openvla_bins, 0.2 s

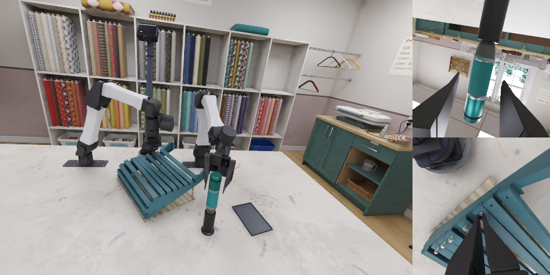R -269 69 948, -11 91 41, 98 3 19, 6. L 29 181 659, -23 59 -77, 97 19 -15, 62. Camera 556, 11 -92 -37

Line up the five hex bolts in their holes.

128 127 128 128 128 127 0 128 128 128 128 128 128 211
